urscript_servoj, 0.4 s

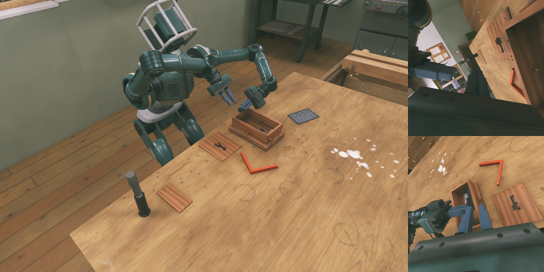R joints 136 8 -106 116 -95 66 128, 404 59 225, 64 15 -75, -15 -94 -32, 15. L joints 93 57 -101 100 -17 56 -35, 432 99 173, -16 -93 -32, 65 14 -75, 3. Torso joints 259. Base. Camera 1054 -771 905, -55 53 -65, 72 69 -5
servoj([2.3651, 0.1365, -1.8496, 2.0330, -1.6626, 1.1551, 2.2381]) # right
rq_move(219) # right
servoj([1.6266, 1.0024, -1.7549, 1.7508, -0.2938, 0.9833, -0.6123]) # left
rq_move(249) # left
set_torso([0.259])
set_base([0.000, 0.000, 0.0000])

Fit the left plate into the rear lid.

servoj([2.3426, 0.1241, -1.8694, 2.0177, -1.6941, 1.1417, 2.2405]) # right
servoj([1.6122, 0.9797, -1.7508, 1.7688, -0.2963, 0.9390, -0.6076]) # left
rq_move(255) # left
set_base([0.000, 0.000, 0.0003])
